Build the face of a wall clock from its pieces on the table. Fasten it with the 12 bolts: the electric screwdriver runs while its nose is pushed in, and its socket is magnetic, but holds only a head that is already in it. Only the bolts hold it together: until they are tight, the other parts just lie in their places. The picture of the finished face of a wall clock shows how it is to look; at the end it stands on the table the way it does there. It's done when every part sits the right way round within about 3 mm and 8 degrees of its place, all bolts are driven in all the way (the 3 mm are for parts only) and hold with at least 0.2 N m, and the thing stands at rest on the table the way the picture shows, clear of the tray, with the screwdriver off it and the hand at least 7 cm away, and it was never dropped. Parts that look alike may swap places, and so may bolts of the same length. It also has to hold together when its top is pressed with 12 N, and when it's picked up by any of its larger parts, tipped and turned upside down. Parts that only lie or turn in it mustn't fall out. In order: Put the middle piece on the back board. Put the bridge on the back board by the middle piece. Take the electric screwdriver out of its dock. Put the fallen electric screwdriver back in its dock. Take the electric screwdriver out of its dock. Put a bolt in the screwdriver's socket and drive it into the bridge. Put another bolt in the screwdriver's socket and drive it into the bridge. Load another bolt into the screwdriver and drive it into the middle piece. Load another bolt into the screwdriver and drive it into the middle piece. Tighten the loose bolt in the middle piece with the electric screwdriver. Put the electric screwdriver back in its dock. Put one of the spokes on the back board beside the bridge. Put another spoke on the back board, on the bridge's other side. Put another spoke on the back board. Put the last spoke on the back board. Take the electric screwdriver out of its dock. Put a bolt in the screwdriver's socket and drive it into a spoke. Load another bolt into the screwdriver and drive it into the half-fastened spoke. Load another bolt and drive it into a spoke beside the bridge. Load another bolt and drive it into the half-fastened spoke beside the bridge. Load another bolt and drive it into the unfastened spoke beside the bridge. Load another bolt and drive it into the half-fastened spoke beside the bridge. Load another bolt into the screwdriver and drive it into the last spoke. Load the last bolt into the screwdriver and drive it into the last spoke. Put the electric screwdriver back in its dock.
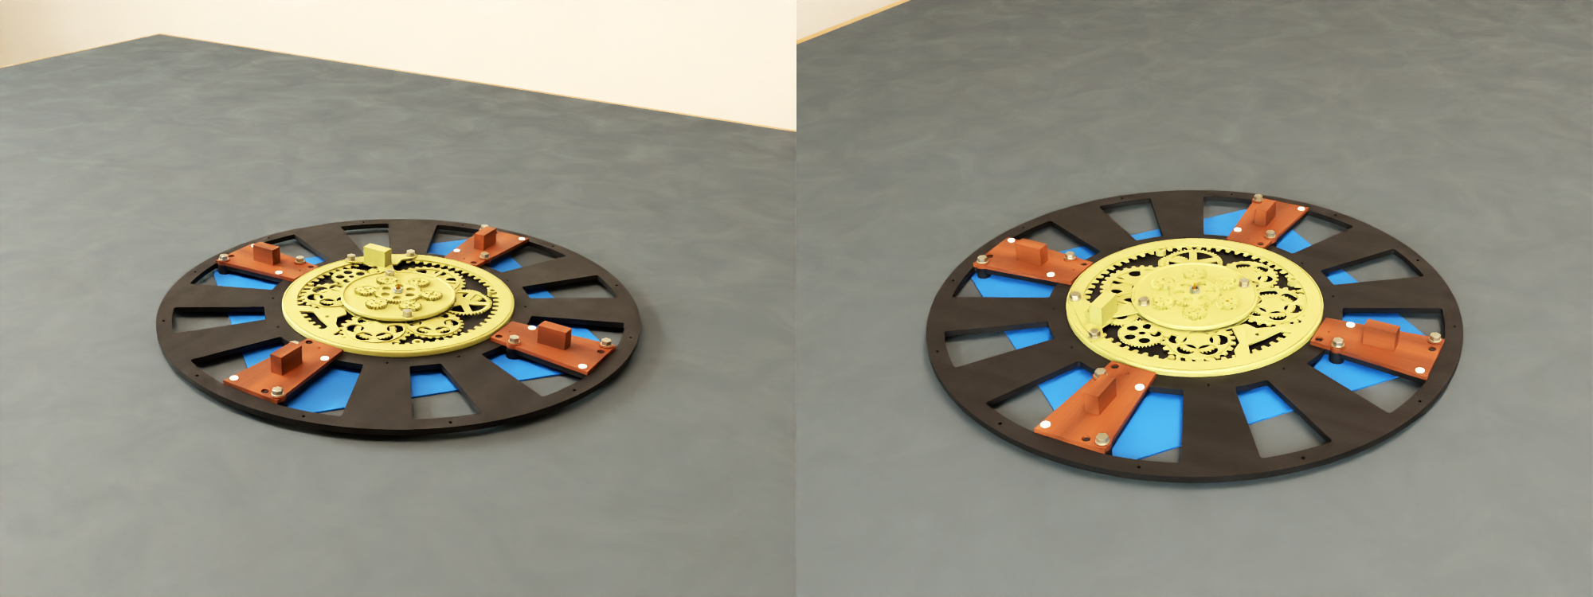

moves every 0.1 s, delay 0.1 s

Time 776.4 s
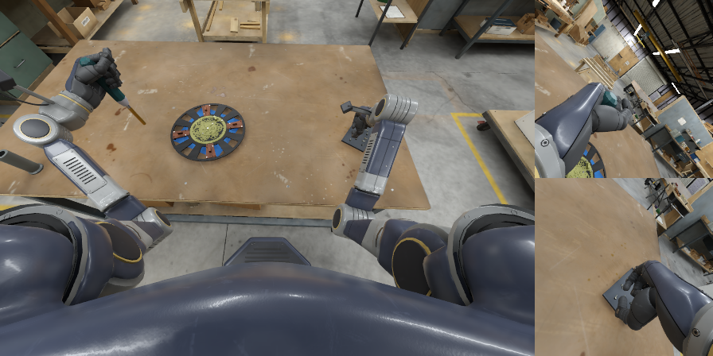C564 R580630362500600500526500597004t517533606i518561608m507543574r490540566l479539560e555624276 L409568365587495550550511414000t534435602i520461566m506462567r491467563l478468560e418621271 E500564

B510456500
Li500492490 B509462499
B508468500
B506475500
B504482500
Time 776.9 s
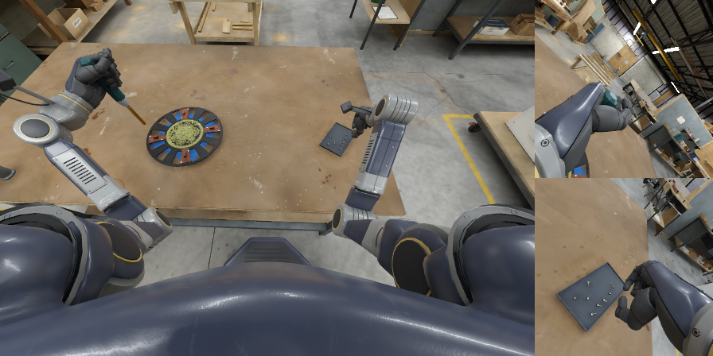C564 R580630362499600500526500597004t517533606i518561608m507543574r490540566l479539560e557624276 L409568365587495550550511414000t534435602i520461567m506462567r491467563l478468560e419621271 E500564

B503489500
hold
hold
Lm499493489
Lr498490490
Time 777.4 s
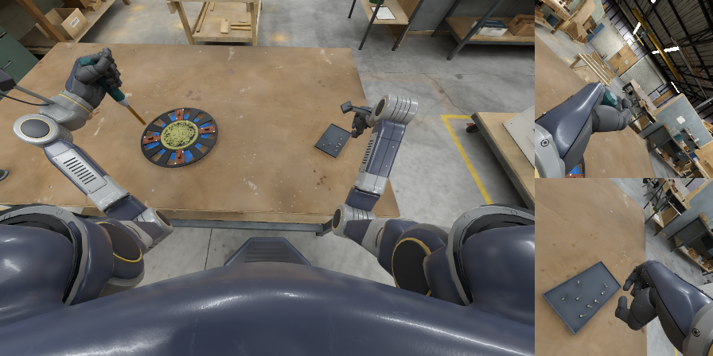C564 R580630362500600500526500597004t517533606i518561608m507543574r490540566l479539560e559624276 L410568365587495550550510414000t534435602i520461567m506462567r491467563l478468560e422621271 E500564

Li501493489
Ll499491486
hold
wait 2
Lr499489490l500491486
hold
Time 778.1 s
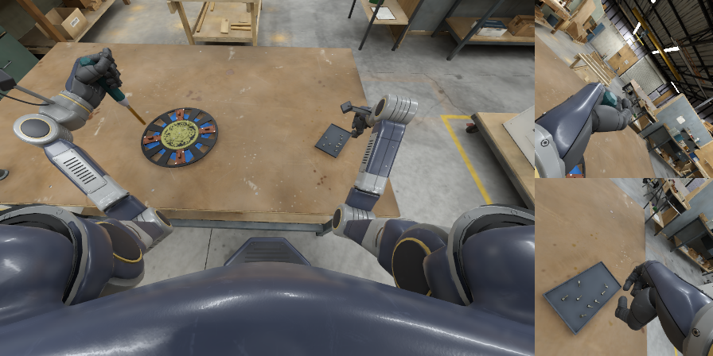C564 R580630362500600500526500597004t517533606i518561608m507543574r490540566l479539560e559624276 L410568365587495550550510414000t534435602i520461566m505462567r490467563l477468560e421621272 E500564

Lm500493489
hold
hold
Lr499489491
Ll501491485
hold
hold
hold
Li501493490l500491486
hold
hold
hold
hold
Lt500498499
hold
hold
hold
hold
hold
hold
hold
Lt499498498
hold
hold
hold
hold
hold
Ll500491487
Lt499498499
hold
hold
hold
hold
Lt499498499
hold
Lm500493489
hold
Lt499498499
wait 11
Lt499497499
hold
hold
Li500492490r499490490
Lt499497498
hold
Lt499497497
hold
hold
Lt499498498i501493490
hold
hold
hold
Lt499498499
hold
Lr499489491
hold
hold
hold
Lt499499499
hold
hold
Lm499493489
Lt499498500
hold
hold
hold
hold
Lt499498498i501493489
hold
hold
Lm500493489
hold
hold
hold
hold
hold
hold
hold
hold
Lr498490490
Lt499497498
hold
hold
hold
hold
Li501492490r499489491
hold
hold
hold
Rt500501500i500498500
R500502500500502500500t500502499i500498499l500500499
R500505502500506500500t501505498i501495498m500500498r500500498l500500498
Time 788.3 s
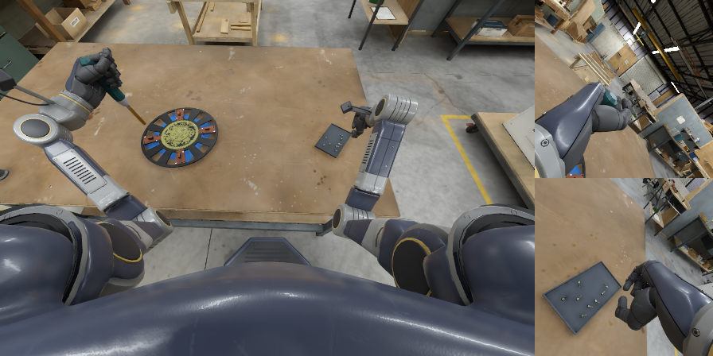C564 R580630362500600500526500597003t517534606i518560608m507543574r490540566l479539560e559624276 L410568365587495550550510414000t534435602i520461566m505462567r491467563l478468560e421621272 E500564

R499510506500512500500t501507497i501494497m500500497r500500497l501500497
R498515509500518500500m500500497 Lt499498499
R498518511500521500500t499497502i499503502m500500502r500500502l500500502
R498519511500522500500m500500502r500500502l500500502
R498515509500518499500t499495502m500500502
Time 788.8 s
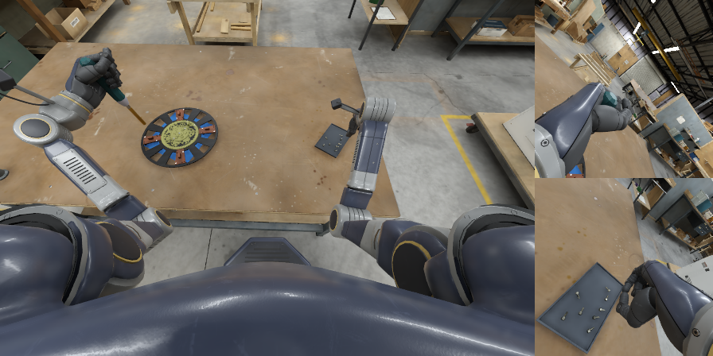C564 R579638367499600500553500585000t518538605i519557607m507543572r491540565l479539558e556624277 L410568365587495550550510414000t535435602i520461566m505462567r491467563l478468560e421621272 E500564

R499510505500512499500m500500502r500500501l500500501
R500505501501506500500
hold
hold
R501499499500500500500
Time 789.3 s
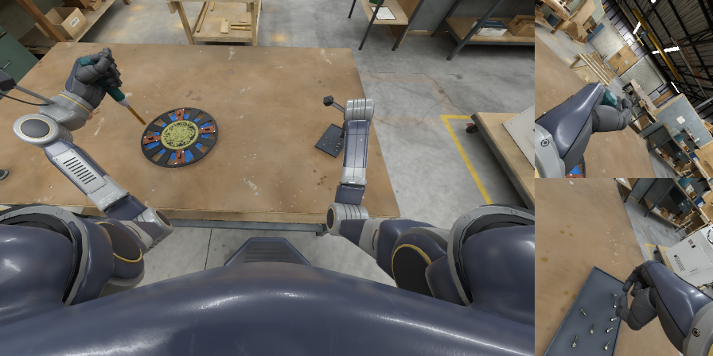C564 R578642369500600500566500575001t517535606i518559608m507543575r491540566l479539560e555624278 L410568365587495550550510414000t535435602i520461566m505462567r491467563l478468560e421621271 E500564

hold
hold
hold
hold
Lt499498498
Lr499489491
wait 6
Lt500498499
hold
hold
hold
Lt499498499
hold
hold
Lr499490490
Lt499498499
hold
hold
hold
hold
Li500493489
hold
hold
hold
hold
Lr499489491
hold
hold
hold
R500501500
R498504501
R496507502
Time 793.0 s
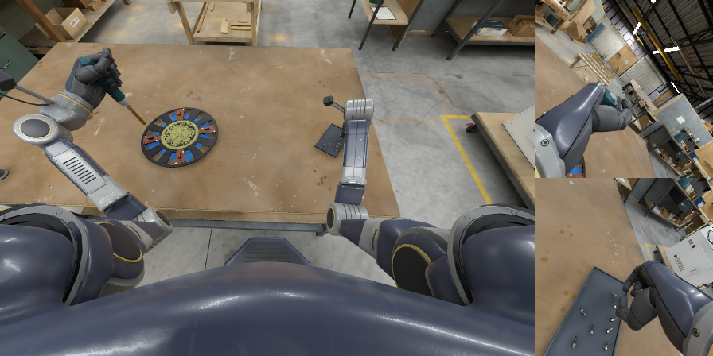C564 R578642370500600500566500575001t517535606i518559608m507543575r491540566l479539560e555623278 L410568365587495550550510414000t535435602i520461566m505462567r491467563l478468560e421621272 E500564

R495511503 Li501492490
R496512503
R499510501
R501506499
R501504499
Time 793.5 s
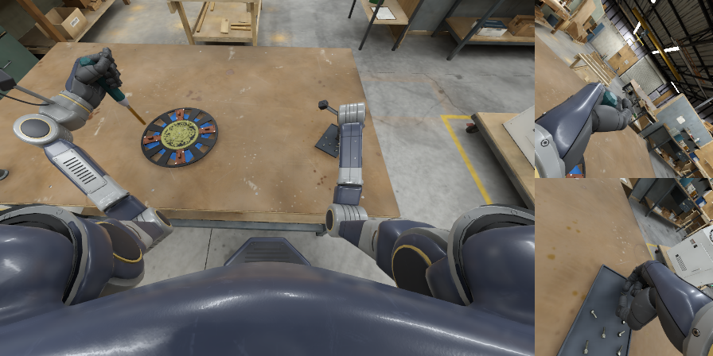C564 R576648371500600500566500575001t517535606i518559608m507543575r491540566l479539560e554624277 L410568365587495550550510414000t535435602i520461567m505462567r491467563l478468560e422621271 E500564

hold
hold
Lt499498498
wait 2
Ri500501500 Lr498490491
hold
Rt500501500i500499500 Lt499498499
R501500499t501504499i501496499m500500498r500500498l500500498
Rt501506498i501495498m500500497r500500497
Ri501496498m500500497l501500497
Rt500502499i500498499m500500497r500500497 Lt499498499
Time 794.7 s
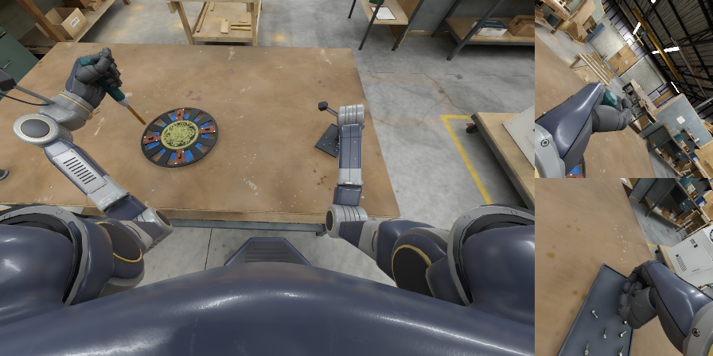C564 R576648371500600500566500575000t518538605i519556607m507543573r491540564l479539558e554624277 L410568365587495550550510414000t535435601i520461567m505462567r490467563l478468560e421621272 E500564

Rt500502500i500498500m500500497r500500497l501501497
R501500499m500500497
Rt500503499i500498499m500500497r499500497l500500498 Lt499498499r499489491
Rt500502500i500498500m500500497l500500498
R500501499t500501500i500499500m500500497r500501498
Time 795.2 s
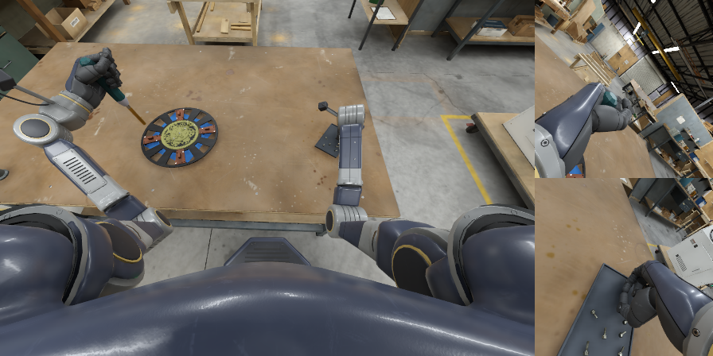C564 R577648371500600500566500575000t518540605i519554606m507543568r490540560l479540554e554624277 L410568365587495550550510414000t535435602i520461567m505462567r490467563l478468560e422621272 E500564

Rt499500500m500501498l500501499
Ri500500501m500501501r500502500l500501501
Rt500501499i500499499r499501501 Li502493490l500491488
Rt501503498i501497498m500500501r499501500l500500501
Rm500500498r500501498l500500498
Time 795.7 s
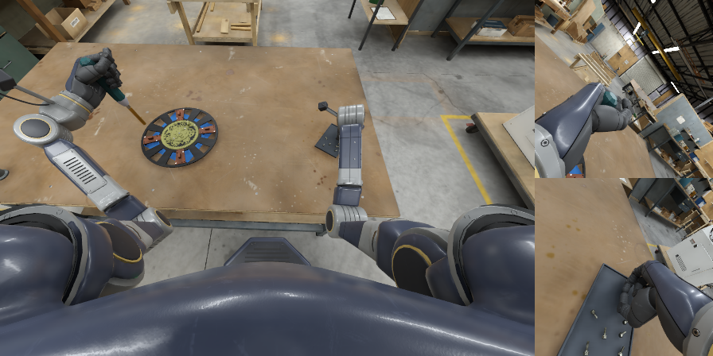C564 R576648371500600501566499575000t518540605i519554607m507544566r490541559l479541554e554624277 L410568365587495550550511414000t535435602i520461567m505462567r491467563l478468560e422621272 E500564

Rt500504499 Ll500491487
Rm500501497r500501498l500501498
Rt500503499 Li501493489
Rr500501499
Rl500500499 Li500493490
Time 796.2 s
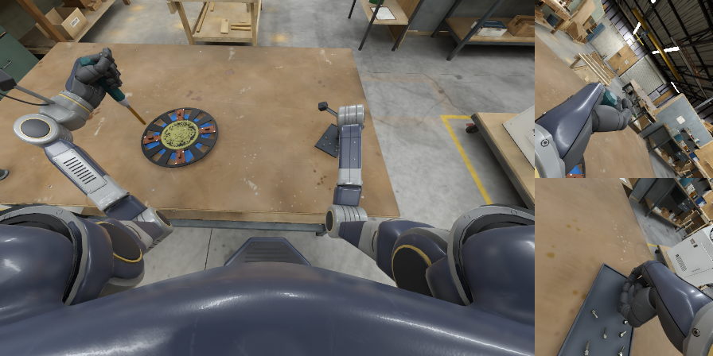C564 R576649371500600500566500575000t518541605i520554606m507545563r490543556l478542551e554624277 L410568365587495550550510414000t535435602i521461566m505462567r491467563l478468560e422621272 E500564

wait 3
Rt501505497i501494497l501500501 Lr499490490
R501499499t501510495i501490495m500500501r500499501
R501496499t502512493i502488493
R501491500t502513492i501488492m499500500r500500499
R500487500t503514491i500487491l500500499 Ll500491486
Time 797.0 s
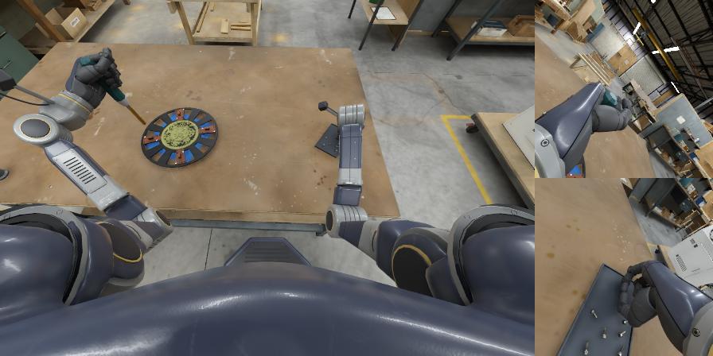C564 R577648371500600500566500575000t518541605i522553607m507545564r490543557l478542552e554624277 L410568365587495550550510414000t535435602i520461567m505462567r491467563l478468560e422621272 E500564

R500487499m500500499
R500490498i503487491
R501494499
hold
hold
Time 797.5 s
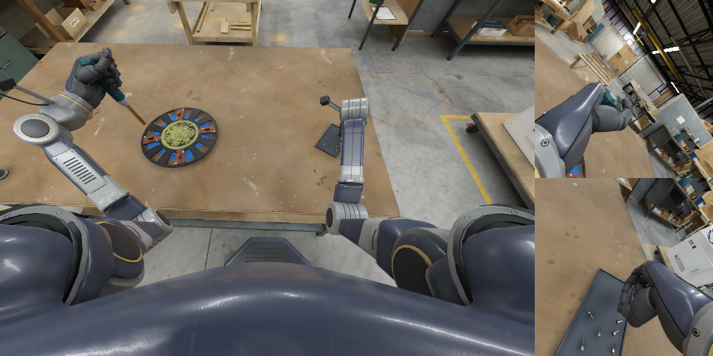C564 R576643371500600500566500575000t517541605i519554607m507545563r490543556l478542551e554623279 L410568365587495550550510414000t535435602i520461566m505462567r491467562l478468560e422621272 E500564

hold
hold
R498496498500499499500 L505498498500501501500r499489491
R495492498500497497500 L511498498500502501500
R490484496500494493500 L524498497500504500500
R483475493500490488500 L537497496500507500500
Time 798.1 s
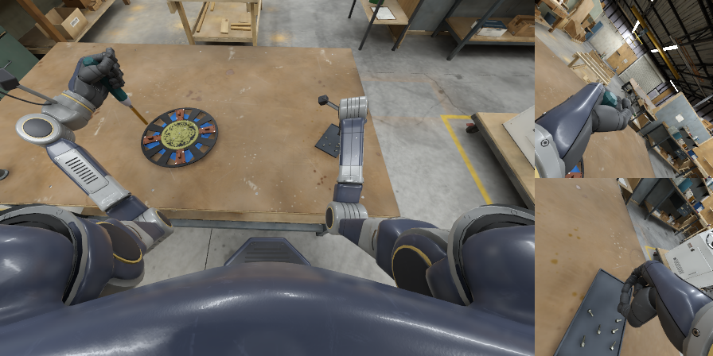C564 R574639371506600500562496578000t517541605i519554607m507545563r490543556l478542551e554623279 L415568365588495547547511412000t535435602i520461567m505462567r491467563l478468560e423622271 E500564

R480475490500487484500 L546495495500509501500
R480482488500486482500 L549495495500509501500
R481488487500485482500 L551495495499509501500
R482492486501484482500 L552495494499510501500
R482494485501484482500 L552495495500510500500
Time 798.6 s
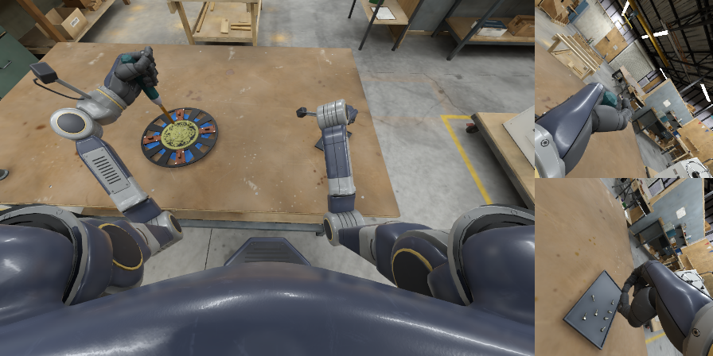C564 R566630366534594506538481591000t517541605i519554607m507545563r490543556l478542551e553625274 L439566362594495533533510406000t535435602i520461567m505462567r491467563l478468560e428624270 E500564

R482494485500485482500 L550497496500510500500
R483495485500485481500 L550497496500510501500t499497498
R482496484500484481500 L551496496500509501500
R481496484500484482500 L552496496500509501500
R481496484501485482500 L552496496500509501500e503499506
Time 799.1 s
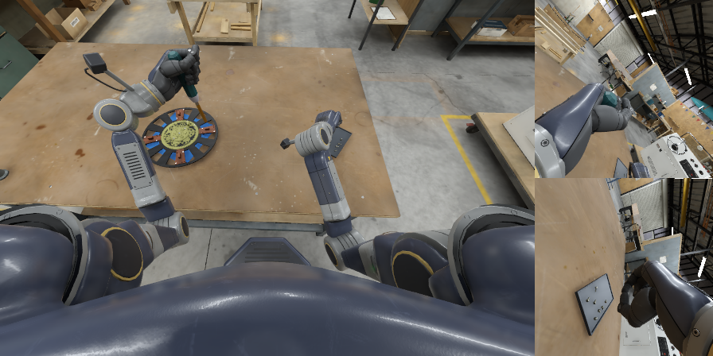C564 R555626357563575522497473596000t517541605i519554607m507545563r490543556l478542551e553630258 L470565360599495513514510401000t535434602i520461567m505462567r491467563l478468560e434625271 E500564

R480498483501485482500 L552496495500509500500
R478498482500485481500t504514492 L551496495500509500500
R477499481500485481500 L550496495500509501500
R477500481500484482500 L550496496500509501500
R478500482501484482500 L551496496500510501500
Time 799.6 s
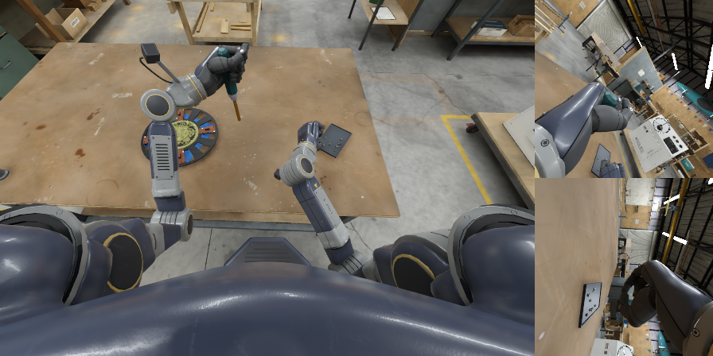C564 R545625350575552541464479591000t517541606i519554607m507545563r490543556l478542551e555630246 L495563357600495497498510401000t535434602i520461566m505462567r491467563l478468560e436624275 E500564

R478499482501485481500 L551497495500509501500
R479499485500485482500 L550497495500509500500t499498499
R479499491500485483500 L550497495500509500500
R480499500501489486500 L549499494500508501500e509491518
R479499510501494492500 L545503493500507501500
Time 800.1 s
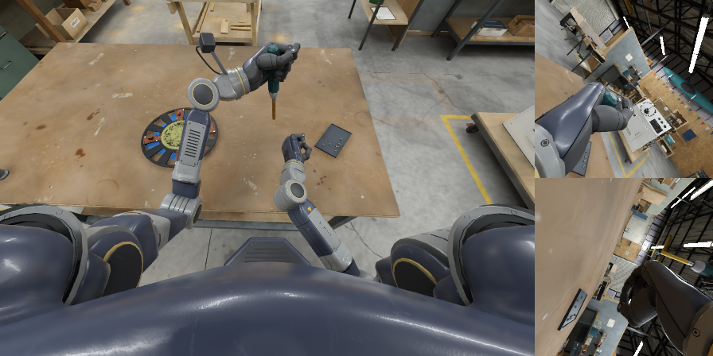C564 R531623344573524564435497576000t517541606i519554607m507545563r490543556l478542551e558629234 L525562354597495477478510403000t535435602i520461566m505462567r491467563l478468560e442619287 E500564

R481498517500497497500 L535509492500505501500
R484499520500498498500 L523516490
R488499516 L512517490500500500500
R492499510500499499500 L507512492
R496499504 L503505495
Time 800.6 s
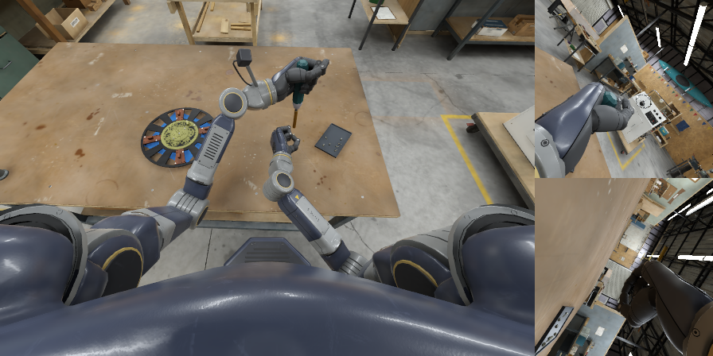C564 R524623353572521566432500573000t517541606i519554607m507545563r490543556l478542551e556630244 L537569350596495473473510404000t535435602i520461566m505462567r491467562l478468560e445620285 E500564

R499500501 Lt499498498i501493490
L500499499
hold
Ll500491487
L500499499501500501500
hold
Lt499498499
hold
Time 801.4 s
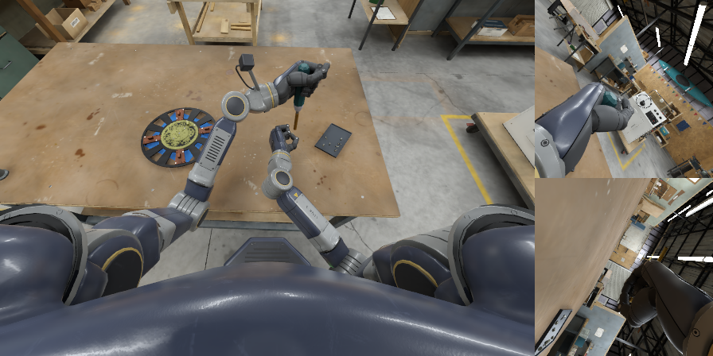C564 R523623354571521567432500573000t517541606i519554607m507545563r490543556l478542551e555630246 L538570349596495473474510404000t535435602i520461566m505462567r490467562l478468560e446620284 E500564

hold
hold
Lt499498499
hold
hold
Ll500491488
hold
Lr498490491
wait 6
L500499500500496501500
L499499502500491501500
L499500503500486500500
L499500504500483500500r499489491
L499499503501486500500
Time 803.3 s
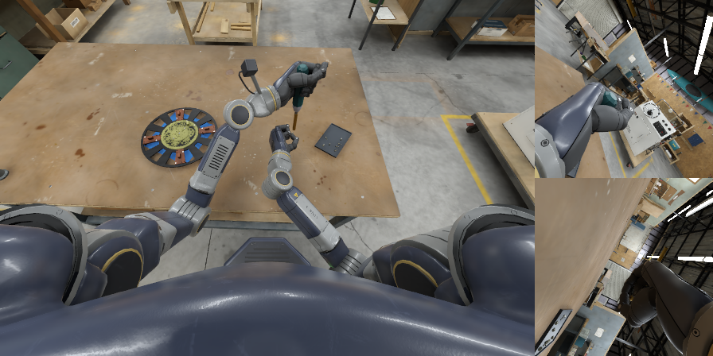C564 R523623354571521567432500573000t517541606i519554607m507545563r490543556l478542551e555630246 L538570352599495488489510401000t535435602i520461566m505462567r490467562l478468560e446622281 E500564

L499499502501490500500
hold
L500499499500498501500
Ri503487490
hold
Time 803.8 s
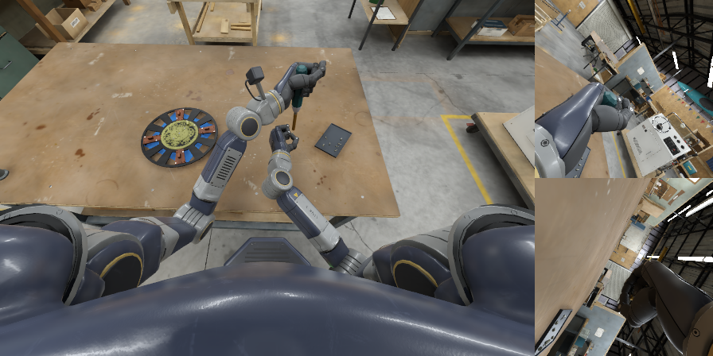C564 R523623354571521567432500573000t517541606i519554607m507545563r490543556l478542551e555630246 L537570353600495501502510401000t535435602i520461566m505462567r491467562l478468560e449624277 E500564

hold
hold
hold
Rt504513492
hold
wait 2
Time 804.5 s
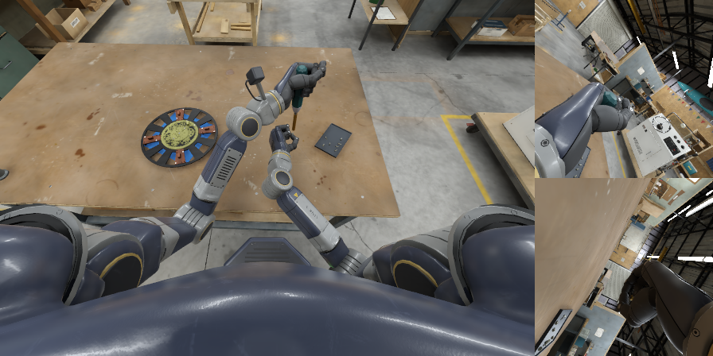C564 R523623354571521567432500573000t519541606i519553607m507545563r490543556l478542551e555630246 L537570353600495501502510401000t535435602i520461566m505462567r491467562l478468560e449624277 E500564

hold
Lm500493489
hold
Ll500490488
hold
hold
hold
Lr499489492
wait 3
R500499499500499500500
R501498501500496500500
R501497503500493500500
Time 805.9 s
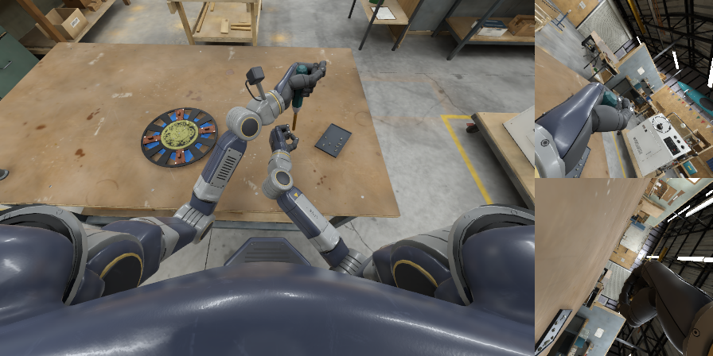C564 R523623354571521567431500573000t519541606i519553607m507545563r490543556l478542551e555630246 L537570353600495501502510401000t535435602i520461566m506462567r491466563l478468560e449624277 E500564

R502497504500492500500
R501496504500492500500 Lr499490491
R501497502
hold
R499499499
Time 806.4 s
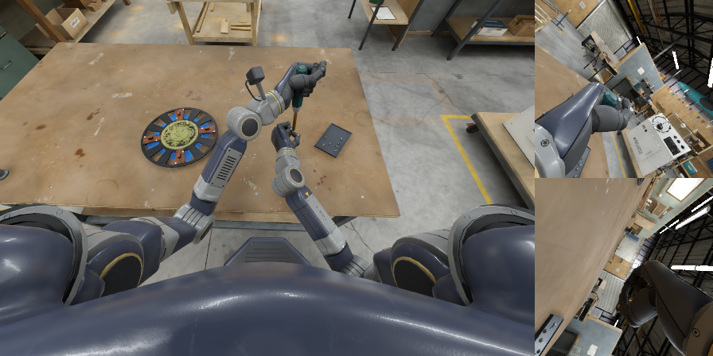C564 R524621356563521575423500564000t519541606i519553607m507545563r490543556l478542551e555630242 L537570353600495501502510401000t535435602i520461566m506462567r491467562l478468560e449624277 E500564

Ll500491489
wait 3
Rt502513492
hold
Ll499491488
R500498498
hold
R500498498
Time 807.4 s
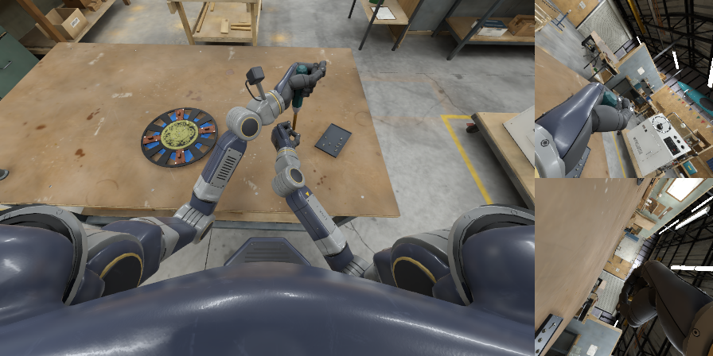C564 R524621356562521575423500564000t519541606i519553607m507545563r490543556l478542551e556630242 L537570353600495501502510401000t535435602i520461566m506462567r491467562l477468560e449624277 E500564

R500498498
R500498497500499500500
R499498497500497500500 Ll500491488
R500497499501495500500
R500497499501494500500
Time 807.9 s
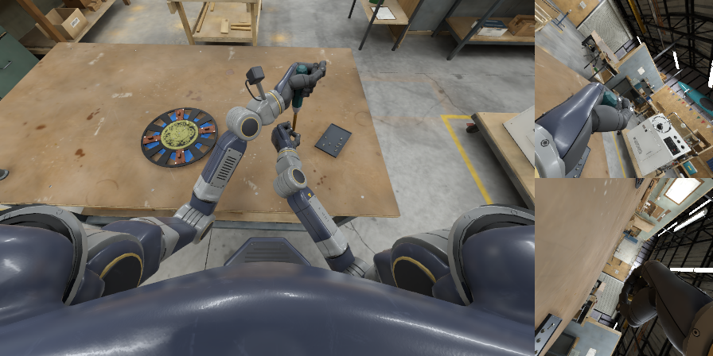C564 R523620356559521578420500560000t519541606i519553607m507545563r490543556l478542551e556630240 L537570353600495501502510401000t535435602i520461566m506462567r491467562l478468560e449624277 E500564

R501499499500491500500
R501499499500491500500
R500499499500501500500
R499500500500512500500t501513492
R499500500500517500500
